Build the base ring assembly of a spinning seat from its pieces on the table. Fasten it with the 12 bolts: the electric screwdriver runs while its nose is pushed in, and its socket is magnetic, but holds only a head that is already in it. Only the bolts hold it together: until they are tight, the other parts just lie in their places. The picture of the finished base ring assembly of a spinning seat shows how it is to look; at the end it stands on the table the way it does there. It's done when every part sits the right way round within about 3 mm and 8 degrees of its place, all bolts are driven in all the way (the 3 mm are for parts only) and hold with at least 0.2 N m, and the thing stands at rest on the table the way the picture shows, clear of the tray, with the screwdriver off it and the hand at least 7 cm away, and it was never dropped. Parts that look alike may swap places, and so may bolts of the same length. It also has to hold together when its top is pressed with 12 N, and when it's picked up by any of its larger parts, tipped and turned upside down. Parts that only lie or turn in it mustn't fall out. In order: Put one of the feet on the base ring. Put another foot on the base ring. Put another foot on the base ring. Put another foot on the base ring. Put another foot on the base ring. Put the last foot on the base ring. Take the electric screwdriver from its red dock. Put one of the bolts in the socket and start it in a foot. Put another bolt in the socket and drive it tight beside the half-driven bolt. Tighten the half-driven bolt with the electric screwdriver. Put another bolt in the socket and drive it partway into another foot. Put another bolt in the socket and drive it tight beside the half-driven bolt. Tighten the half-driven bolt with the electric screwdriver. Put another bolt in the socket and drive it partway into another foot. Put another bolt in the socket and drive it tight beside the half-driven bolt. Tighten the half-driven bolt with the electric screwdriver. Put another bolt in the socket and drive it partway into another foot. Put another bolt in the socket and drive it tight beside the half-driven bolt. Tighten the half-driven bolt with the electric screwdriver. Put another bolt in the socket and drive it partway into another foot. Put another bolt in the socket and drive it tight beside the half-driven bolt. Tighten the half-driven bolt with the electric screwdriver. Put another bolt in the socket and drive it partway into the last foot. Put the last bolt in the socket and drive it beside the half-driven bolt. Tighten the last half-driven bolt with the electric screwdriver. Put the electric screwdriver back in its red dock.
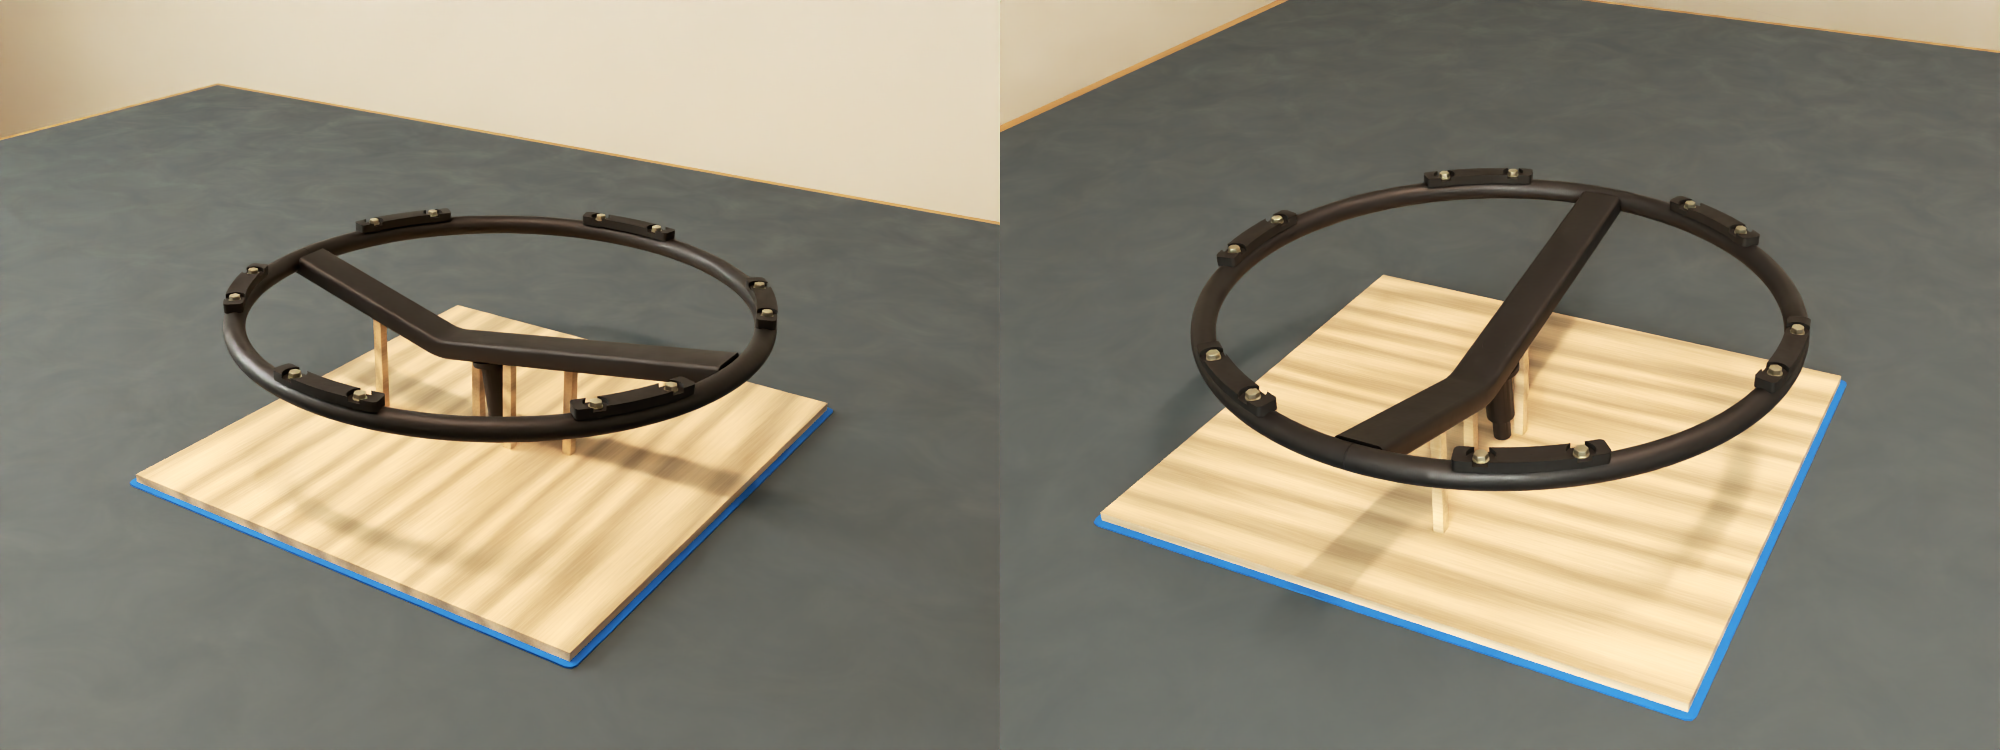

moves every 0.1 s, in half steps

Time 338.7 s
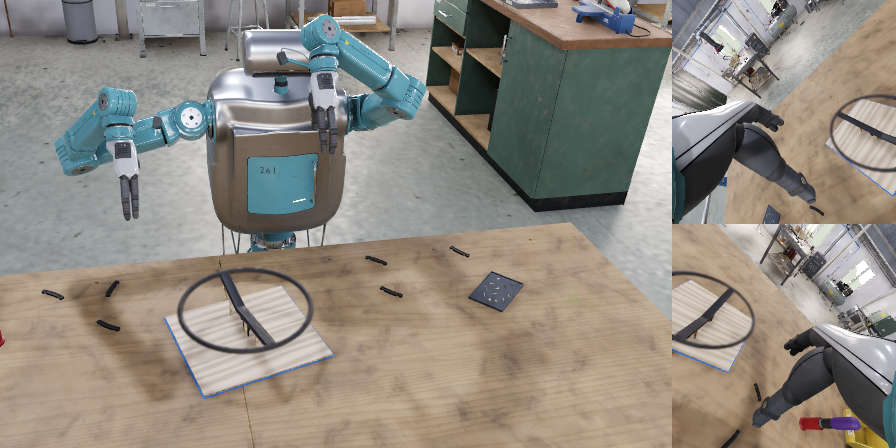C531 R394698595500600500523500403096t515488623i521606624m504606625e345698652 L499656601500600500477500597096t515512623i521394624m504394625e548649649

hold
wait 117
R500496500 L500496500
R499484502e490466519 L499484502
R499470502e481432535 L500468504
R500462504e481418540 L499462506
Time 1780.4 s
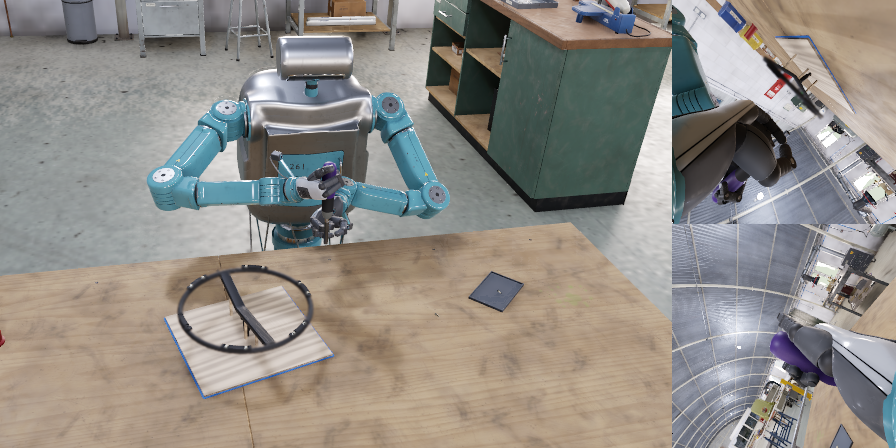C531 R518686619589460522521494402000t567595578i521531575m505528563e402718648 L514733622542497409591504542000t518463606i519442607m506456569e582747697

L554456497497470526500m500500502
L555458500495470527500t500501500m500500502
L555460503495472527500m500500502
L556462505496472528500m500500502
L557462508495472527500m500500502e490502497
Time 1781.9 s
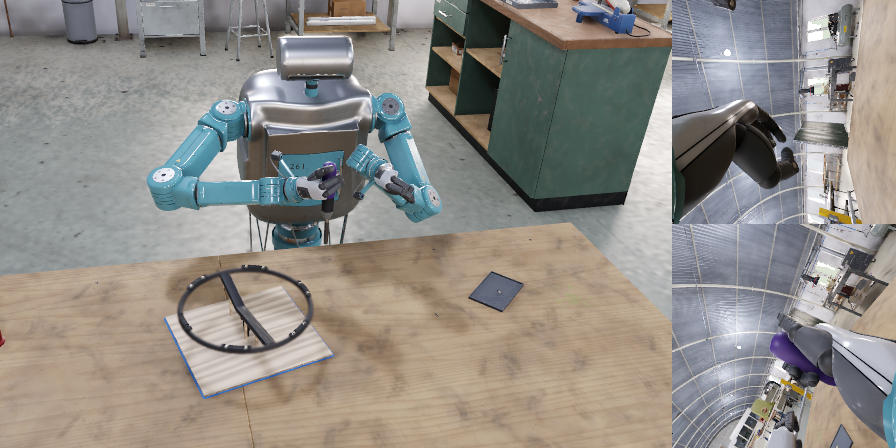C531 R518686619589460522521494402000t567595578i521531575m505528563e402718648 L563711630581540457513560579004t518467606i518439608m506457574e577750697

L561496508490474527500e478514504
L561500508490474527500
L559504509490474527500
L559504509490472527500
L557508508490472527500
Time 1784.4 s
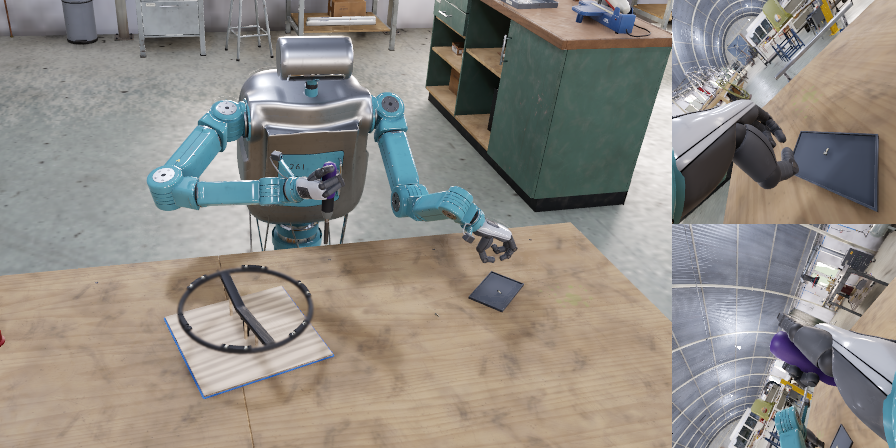C531 R518686619589460522521494402000t567595578i521531575m505528563e402718648 L619753626514599502404514476004t518467606i518439608m507457574e566739683

L507542483499476515500
L504532488499484511500e513474489
L503518495499490506500
L503508499
hold
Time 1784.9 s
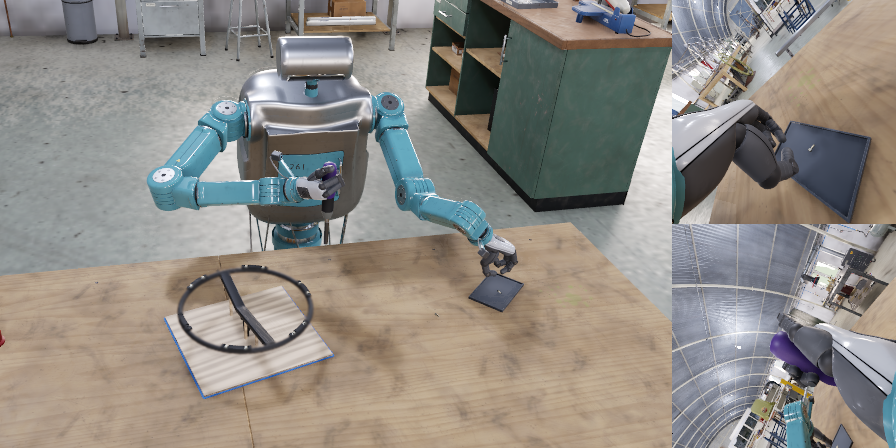C531 R518686619589460522521494402000t567595578i521531575m505528563e402718648 L620761624505600502408506462004t518467606i518439608m507457574e568733679

hold
hold
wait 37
L502506496500498500500
L505514491499496502500
L509524484499494502500
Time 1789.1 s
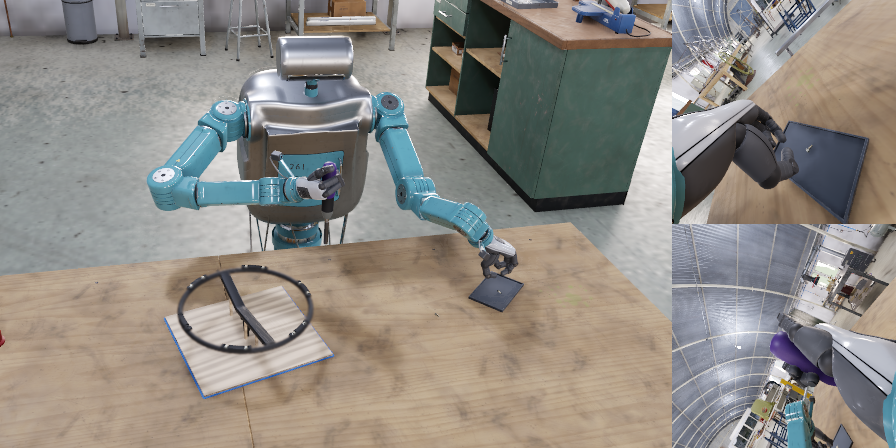C531 R518686619589460522521494402000t567595578i521531575m505528563e402718648 L621762623505600502408505461004t518467606i518439608m507457574e568731679

L511534479499490502500
L509536480497490501500
L505534487497494501500
L501526494
L501516498
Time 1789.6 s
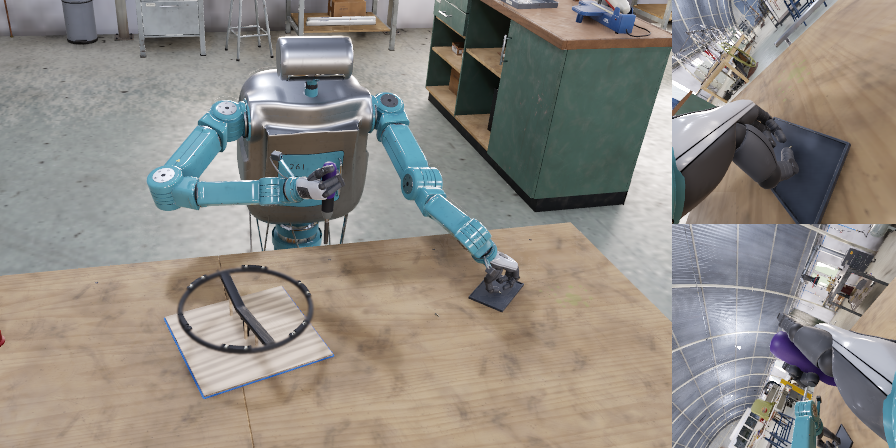C531 R518686619589460522521494402000t567595578i521531575m505528563e402718648 L622771619503600502410504456004t518467606i518439608m507457574e571722676

L501506498
L500502500
hold
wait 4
L500500500
hold
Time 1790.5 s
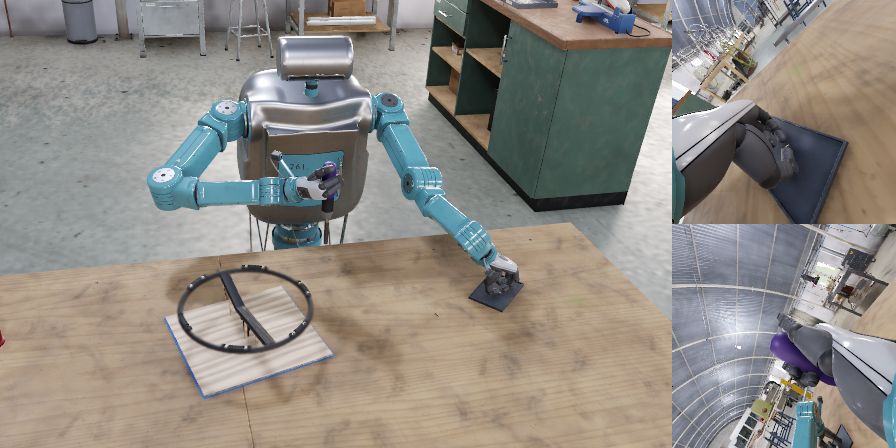C531 R518686619589460522521494402000t567595578i521531575m505528563e402718648 L622772619504600501410504456004t518467606i518439608m507457574e571722676

hold
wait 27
L500502500
hold
L500502500
L500502500
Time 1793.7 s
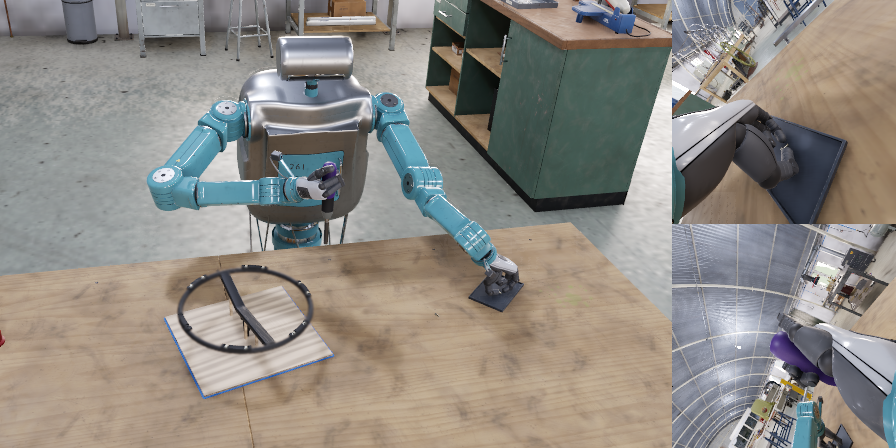C531 R518686619589460522521494402000t567595578i521531575m505528563e402718648 L622772619504600501410504456004t518467606i518439608m507457574e571722676

Lt500498499i500502499m500500499
L500502500t500496498i500504498m500500497
hold
L500502500t500497499m500500497
Li500502500m500500497
L500502500i500501500m500500497
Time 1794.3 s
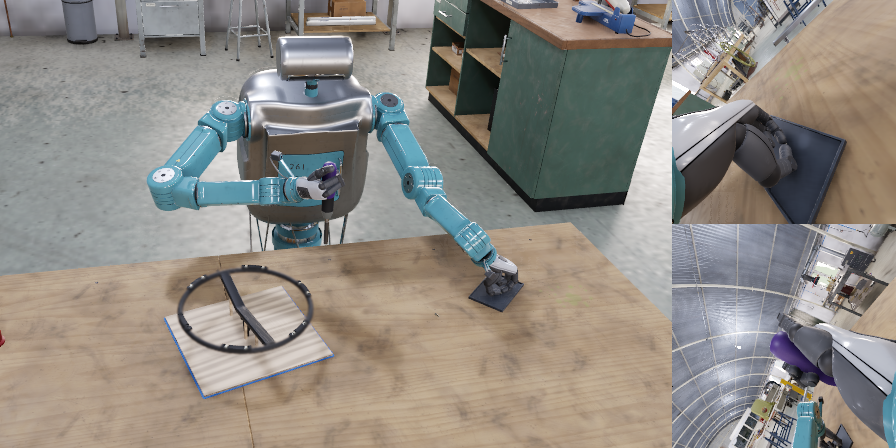C531 R518686619589460522521494402000t567595578i521531575m505528563e402718648 L622773619504600501410504456000t518462605i519443606m507457570e571721676

Lt500499500i500502500m500500497
Lt500498500m500500497
Lm500500497
Lt500498500i500502500m500500497
L499504502
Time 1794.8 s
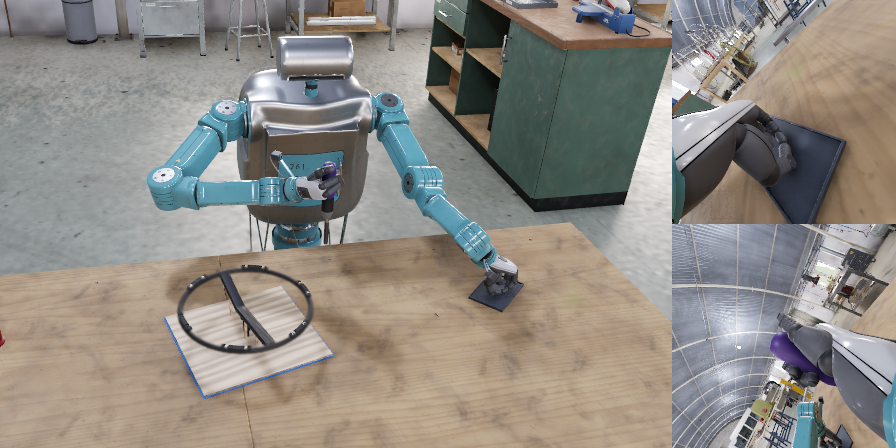C531 R518686619589460522521494402000t567595578i521531575m505528563e402718648 L622773619504600501410504456000t518460604i519446606m507456565e571721676

Lt500498500m500499498
Li500502500
L500502500m500499499
hold
L500504500t500498499
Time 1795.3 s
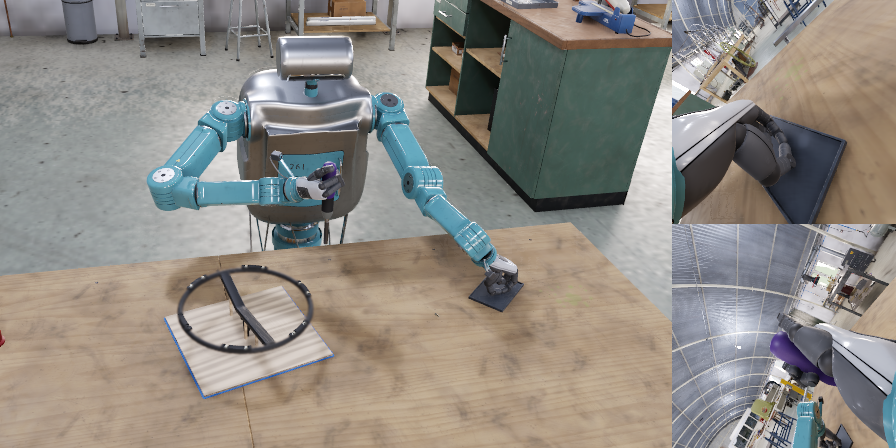C531 R518686619589460522521494402000t567595578i521531575m505528563e402718648 L622773619504600501410504456000t518460605i519446606m507455563e571721676

Li500502499
hold
hold
hold
hold
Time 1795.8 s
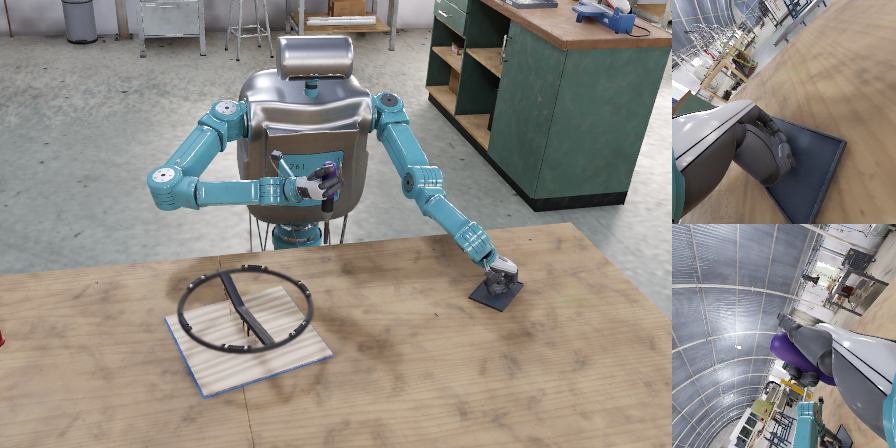C531 R518686619589460522521494402000t567595578i521531575m505528563e402718648 L623773619504600501410504456000t518460605i519446606m507455563e571721676

hold
hold
hold
R506498497 L499494502
R518496492 L499480502
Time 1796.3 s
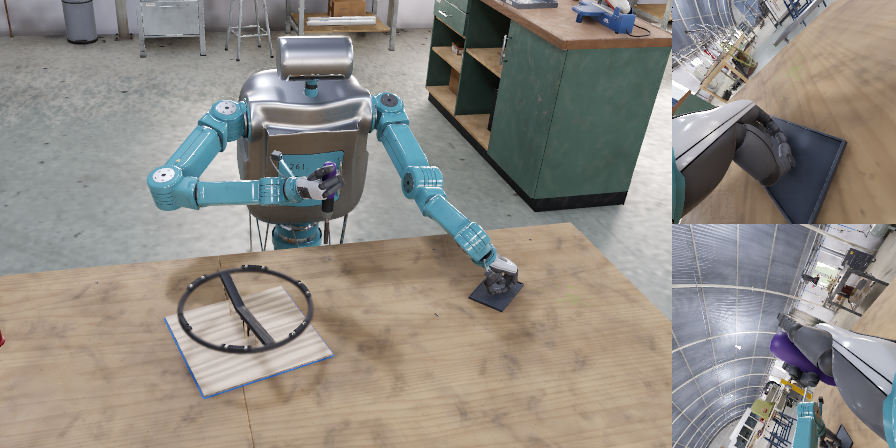C531 R518685619589460522521494402000t567595578i521531575m505528563e403718647 L622772619504600501410504456000t518460605i519446606m507455563e571722676

R535492482 L499470502500502500500e505504503
R554490472 L498466504502504501500
R572488464 L495470509503508499500
R586488455 L489476512503516499500
R591486454 L482482517505526498500
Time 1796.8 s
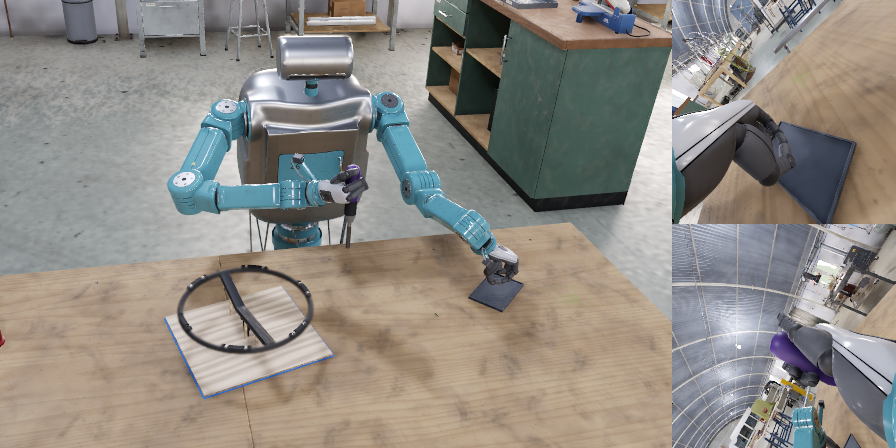C531 R534683611589460522522494403000t567595578i521531575m505528563e419718643 L621764620504600502408504462000t518460605i519446606m507455563e571728678

R593486455 L475490521508532498500
R585488457 L470496522509534496500
R573494462 L468498521509536496500
R552502471 L468496521511536497500
R528510481501502503500 L470496522512536495500
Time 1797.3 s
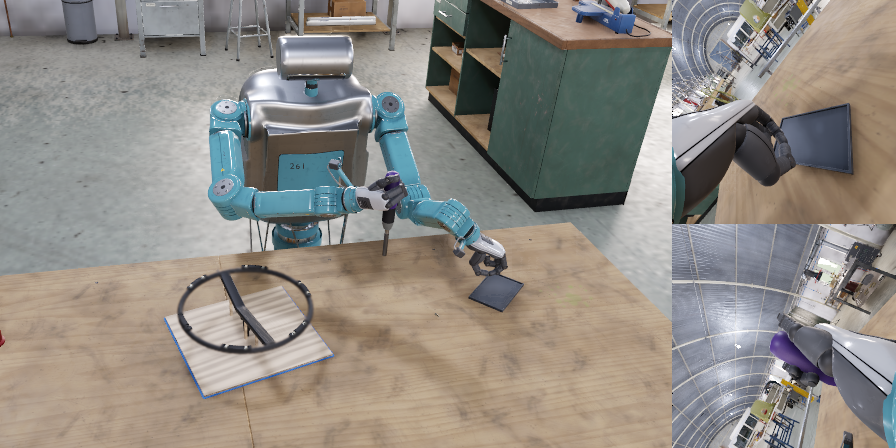C531 R554681601589460522522494403000t567595578i521531575m505528563e444721643 L613763626509599508401509493000t518460605i519446606m507455563e567744687

R508512489 L471496521510536494500
R497510496 L470496518510536494500i500503499
R496506500 L469496515511536492500
L467496514511536492500
L467498514511536492500t500497499
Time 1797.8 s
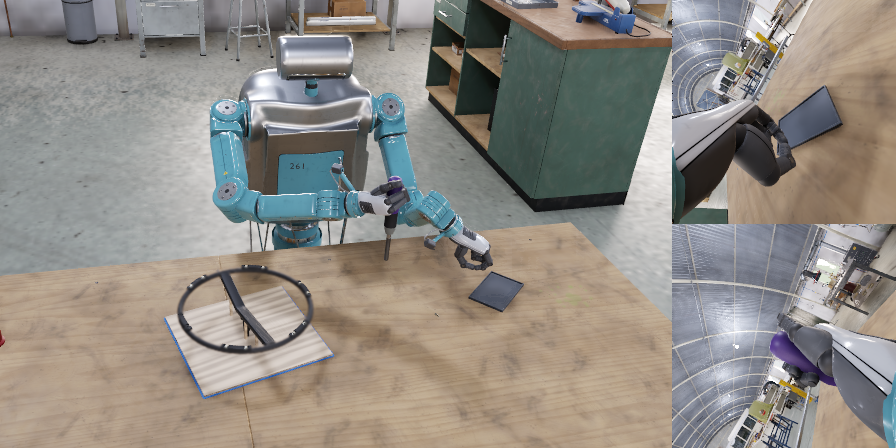C531 R555684600589461521521495402000t567595578i521531575m505528563e446724644 L605761631519597513405515528000t518460605i519447607m507455563e567753696

R501500498 L467498514511534492500
L466496513512534491500
L465494510510534490500
L466494509510534490500i501503498
L465496506511534488500
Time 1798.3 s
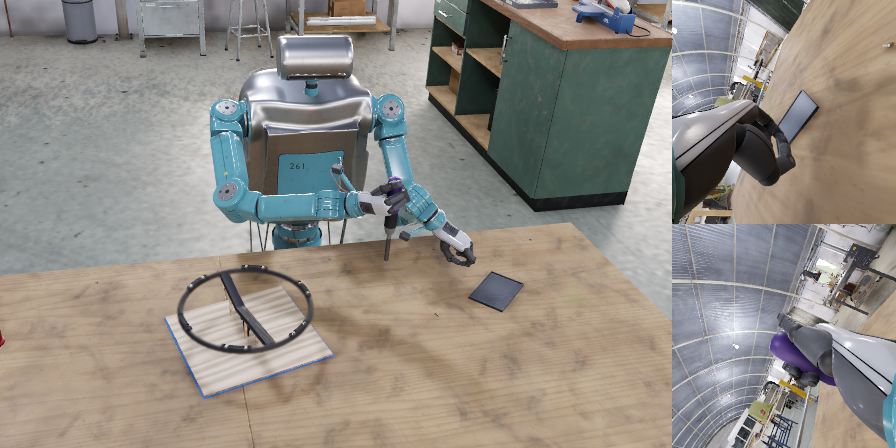C531 R555684600589461521521495402000t567595578i521531575m505528563e446724645 L597760634532594514421519558000t518460605i519447607m507455563e567758703

L464496503511534488500e513510518
L463496501509534487500
L463496501510534485500
L461496497510534485500
L461494492509532484500
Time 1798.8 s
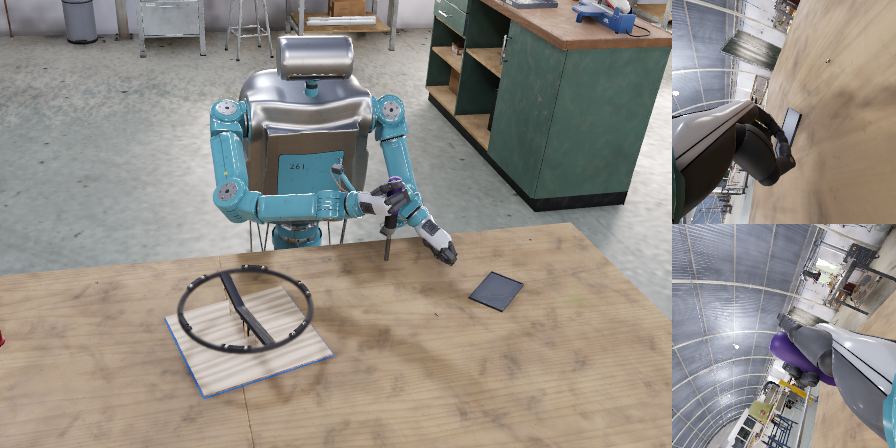C531 R555684600589461521521495402000t567595578i521531575m505528563e446724644 L587759634549587510446521582000t518459605i520447607m507455563e570760707

L460494490509532484500
L460496490509532484500
L461494488510532482500
L460494485508532481500
L459494483506532481500
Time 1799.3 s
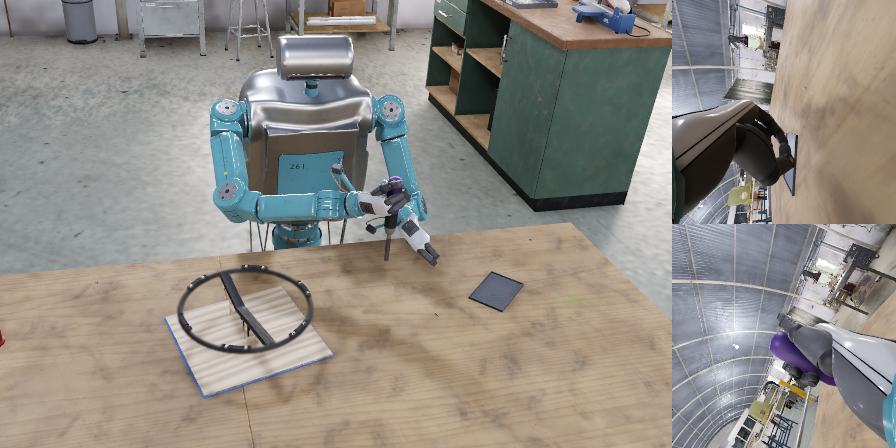C531 R555684600589461521521495402000t567595578i521531575m505528563e446724644 L577757630564577500476520595000t518459605i520447607m507455563e571760707

L459494483506532481500t501497499
L460494478506532481500
L457492474505532478500
L458492473503530477500
L457490470503530477500
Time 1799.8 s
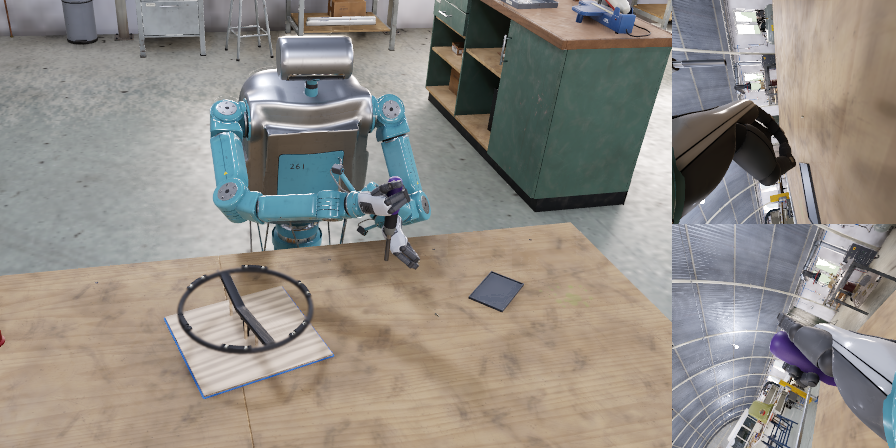C531 R555684600589461521521495402000t567595578i521531575m505528563e446724644 L567755623576563484508516598000t518459605i520447607m507455563e572759706

L458490468503530477500e508486481
L457490466502530476500
L458490464500528475500
L456488463500528475500
L456488465498528474500
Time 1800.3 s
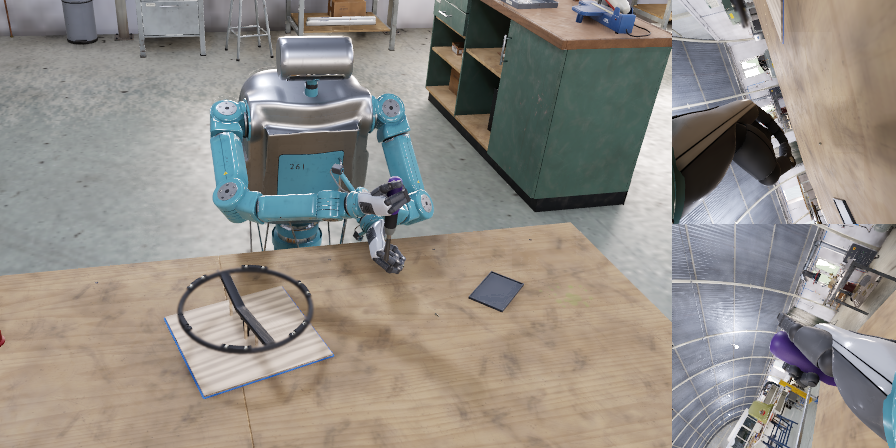C531 R555684600589461521521495402000t567595578i521531575m505528563e446724644 L556751613582545464536509593000t518459605i520447607m507455563e572755700

L456486463496528473500
L458482459496528473500
L459482458496526473500
L458482459494524474500
L458480459492524473500
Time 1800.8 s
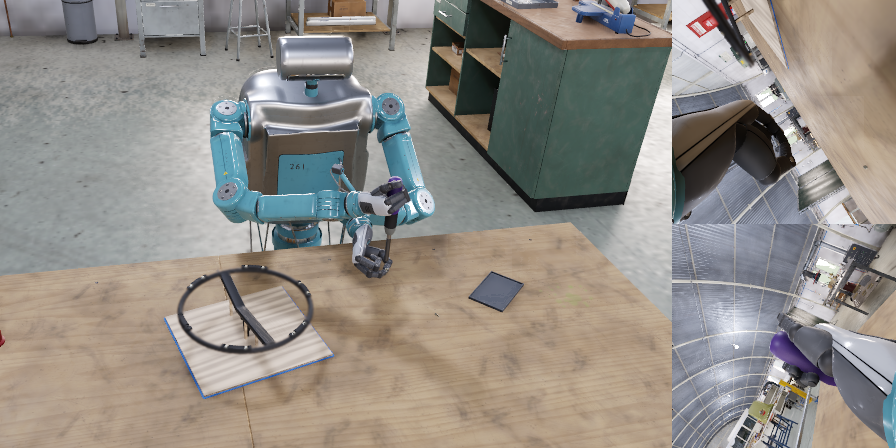C531 R555684600589461521521495402000t567595578i521531575m505528563e446724644 L544746601579523443558499581000t518459605i520447607m507455563e571750694

L460478460491524470500
L462478461490522472500e500474475
L463480467491518475500
L471484473493514480500
L483488482495510488500
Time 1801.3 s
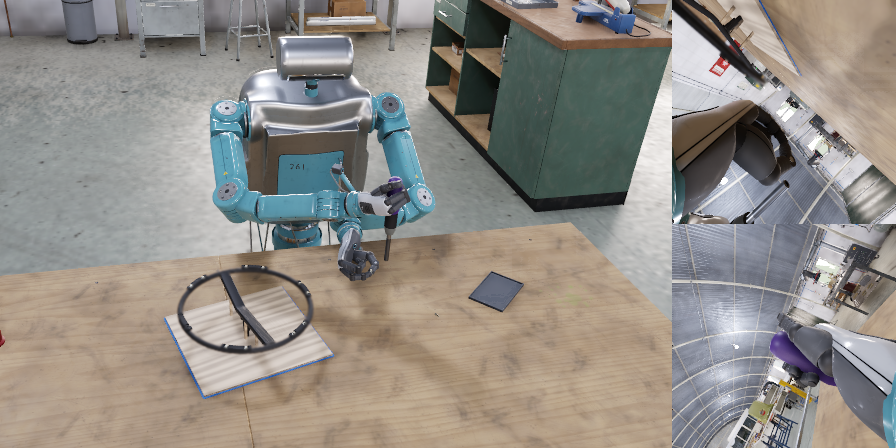C531 R555684600589460521521495402000t567595578i521531575m505528563e446724644 L534740591571499429570489570000t518459605i520447607m507455563e570745688

L491494491497506494500
hold
hold
hold
hold
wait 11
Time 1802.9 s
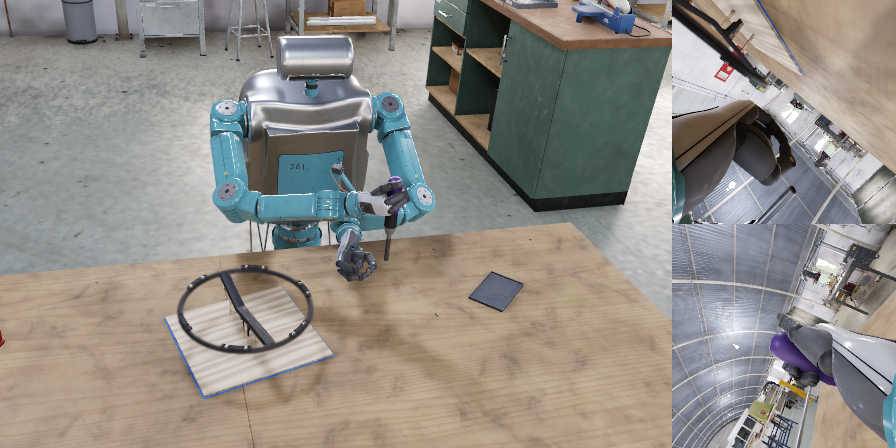C531 R555684600589461521521495402000t567595578i521531575m505528563e446724644 L533739589569497428572488569000t518459605i520447607m507455563e570744688

R491498495
R476498489
R462500482
R455504478
R460510481
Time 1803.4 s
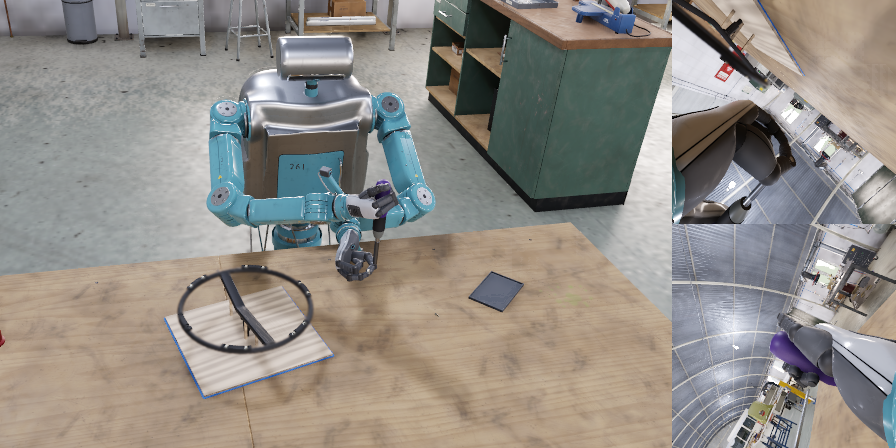C531 R547684596589461521521495402000t567595578i521531575m505528563e442727645 L533739589569497428572488569000t518459605i520447607m507455563e570744688

R476516489
R491514495
Re520526518 L500498500
Re513514509
Re504504502
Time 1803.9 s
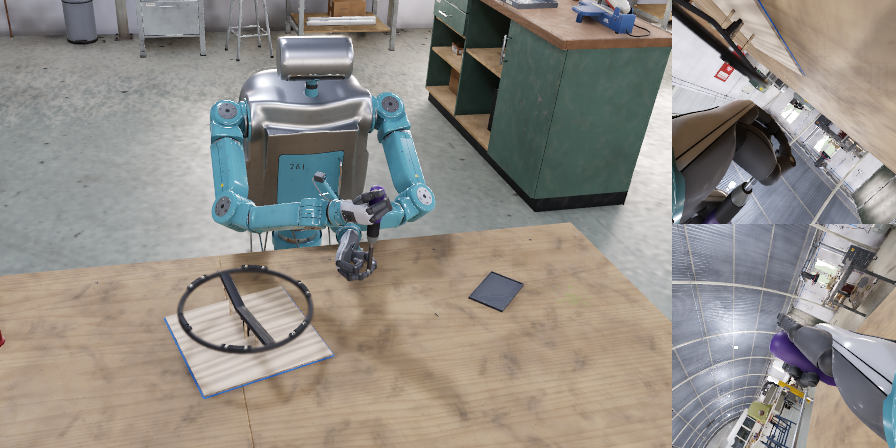C531 R544687595589461521521495402000t567595578i521531575m505528563e444735649 L533739589569497428572488569000t518459605i520447607m507455563e570744688

Re498498499
Re498496499
Re498496499
R500500500e498498499
Re498498499
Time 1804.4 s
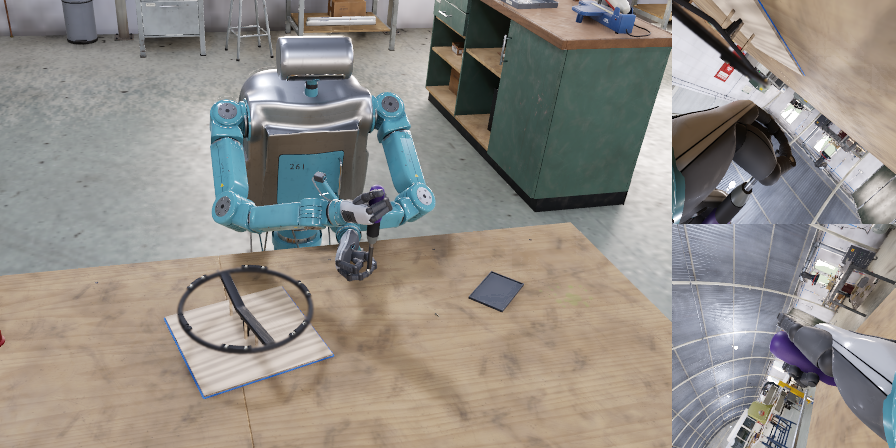C531 R544687595589461521521495402000t567595578i521531575m505528563e444735649 L533739589569497428572488569000t518459605i520447607m507455563e570744688

Re498498499
Re498496499
Re497496496
Re497498496
Re499498497
Re498496499
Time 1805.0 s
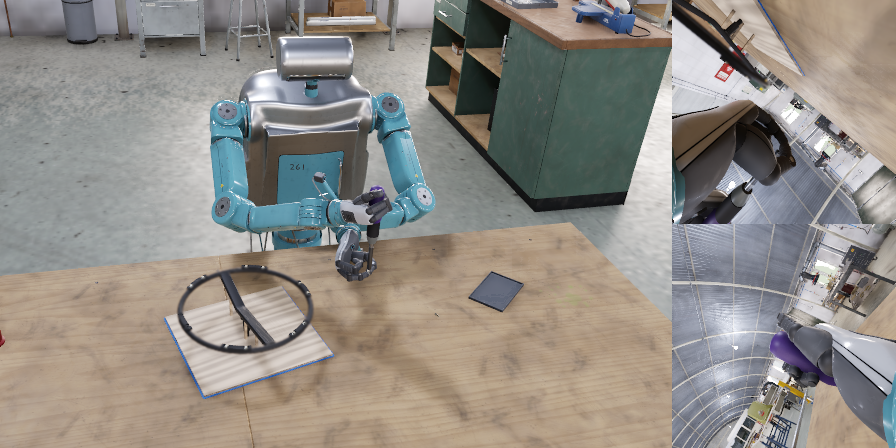C531 R544687594589461521521495402000t567595578i521531575m505528563e444735649 L533739589569497428572488569000t518459605i520447607m507455563e570744688

Re498496499
Re498498499
Re498498499
Re498496499
R501500498e500498500
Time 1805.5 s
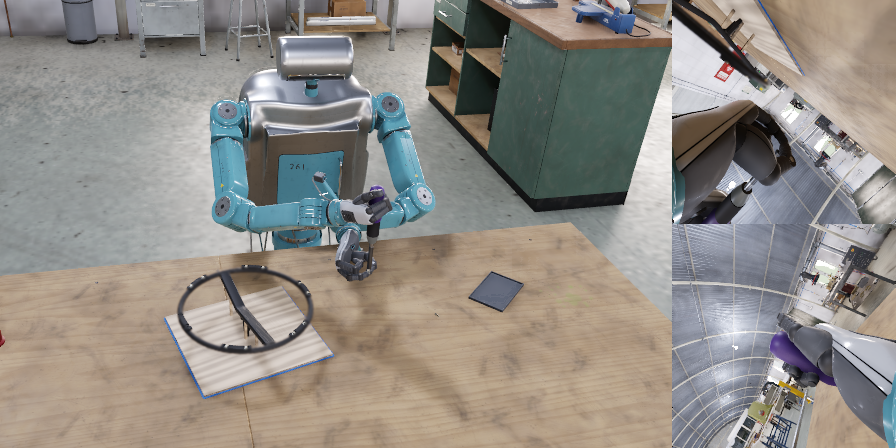C531 R544687595589461521521495402000t567595578i521531575m505528563e444735649 L533739589569496428572488569000t518459605i520447607m507455563e570744688

Re504502502
R502506496e507506504
R501512498e510510507
R501516498e509514509
R503516499
